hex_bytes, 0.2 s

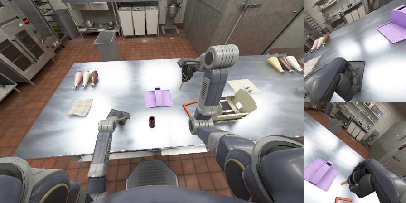R 179 356 429, -1 99 14, -7 -14 99, 27, tips 15 28 124, 23 70 125, 5 70 124, -10 43 56, -22 42 51. L -211 675 331, 17 98 8, 33 2 -94, 0, tips 18 -38 104, 19 -51 106, 7 -44 64, -10 -42 57, -22 -41 52. Base. Camera 672, 0 80 59, 100 0 0

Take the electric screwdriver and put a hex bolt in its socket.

800800800800800800DF27FF7FF7F48008008008008008008008008008008008008117F77A7800800800FF0800800800800800800800800800800800800800800800800800800
